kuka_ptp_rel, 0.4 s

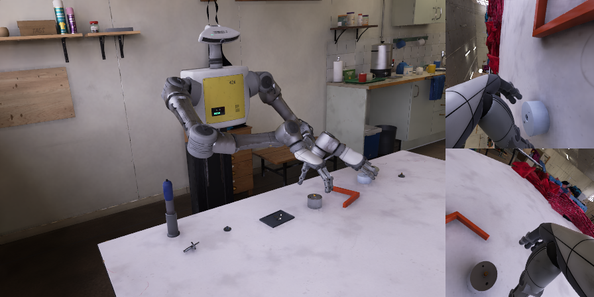R joints 66 21 -79 98 31 -73 77, 630 107 875, 1 0 -100, 94 34 1, 104, tips 9 -10 133, 25 112 135, 6 113 135, -11 113 131. L joints 3 39 -24 109 -18 -77 21, 544 485 807, 2 71 -70, -100 1 -3, 85, tips 10 0 134, 26 -101 136, 7 -101 135, -11 -43 71. Torso joints 733. Base. Camera 1575 -759 1427, -85 43 -29, 47 88 -7

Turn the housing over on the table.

L: PTP_REL {A1 -0.64, A2 -1.09, A3 -0.74, A4 -2.83, A5 -1.87, A6 2.56, A7 1.58}
L: GRIP(84.8)
